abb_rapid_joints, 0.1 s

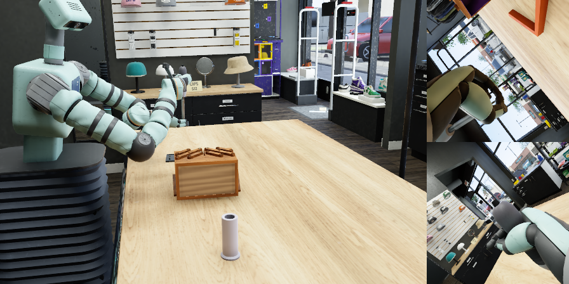R joints 60 21 -35 103 74 -35 92, 487 138 360, -32 95 6, 95 32 0, 0, tips 11 46 98, 17 26 96, 5 35 64. L joints 58 34 -71 123 21 -130 48, 501 107 177, 69 70 -18, -71 70 0, 0, tips 15 -35 90, 16 -43 91, 6 -37 59. Torso joints 210. Base. Camera 354 -1507 543, 16 95 -27, 99 -17 -3
T_ROB_R: MoveAbsJ [59.7,20.8,-34.7,102.8,73.7,-34.9,92.5], vmax, fine, tool0;
T_ROB_R: g_MoveTo 0.0;
T_ROB_R: Set_thumb [10.8,46.3,97.5];
T_ROB_R: Set_index [17.2,25.6,95.9];
T_ROB_R: Set_middle [4.9,35.1,64.1];
T_ROB_L: MoveAbsJ [58.4,34.1,-70.8,123.3,20.5,-130.5,48.4], vmax, fine, tool0;
T_ROB_L: g_MoveTo 0.0;
T_ROB_L: Set_thumb [14.7,-34.5,90.4];
T_ROB_L: Set_index [16.0,-42.9,91.3];
T_ROB_L: Set_middle [5.6,-36.6,58.5];
Set_torso [210.2];
Set_base [0.0,0.0,0.0];

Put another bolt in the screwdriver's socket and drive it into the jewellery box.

T_ROB_R: MoveAbsJ [60.6,20.8,-34.4,102.8,73.5,-35.8,93.7], vmax, fine, tool0;
T_ROB_R: Set_thumb [20.0,59.2,90.6];
T_ROB_R: Set_index [19.0,17.7,90.2];
T_ROB_R: Set_middle [5.1,35.2,60.7];
T_ROB_L: Set_thumb [14.7,-35.1,89.5];
T_ROB_L: Set_index [15.8,-41.8,90.7];
T_ROB_L: Set_middle [5.5,-36.7,58.5];
Set_base [0.0,-0.1,0.0];
